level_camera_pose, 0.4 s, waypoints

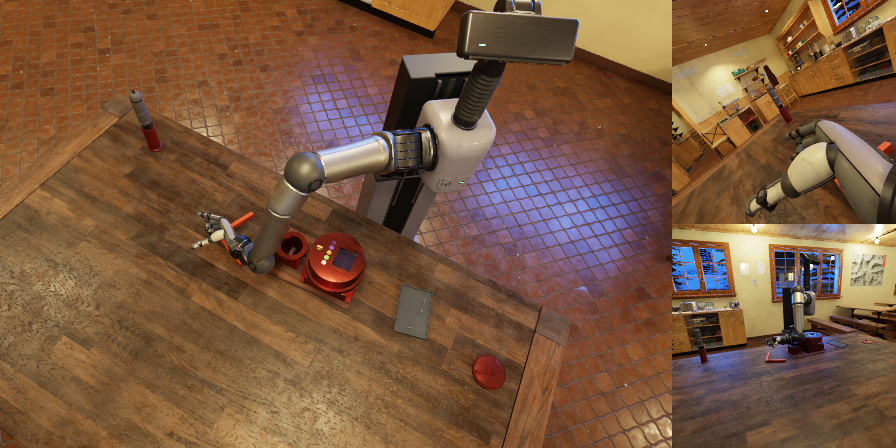R -270 1020 580, -99 17 -2, -2 2 100, 61, tips 12 -11 103, 13 89 104, 5 37 62, -9 34 55. Base. Camera 1168, 9 85 52, 100 -10 0
R432755395401517498498502600061t500500500i500500500m500500500r500500500 B500500500

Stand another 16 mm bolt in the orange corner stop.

R441754393403524496496500600029t501514495i500482490
